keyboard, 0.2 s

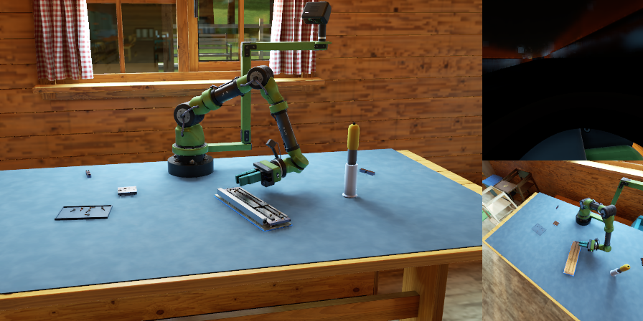R 0 516 1572, -87 13 -47, 47 2 -88, 14. Camera 570, 0 28 96, 100 0 0

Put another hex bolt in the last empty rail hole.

> a1 r7 s1 i2 l4 z16
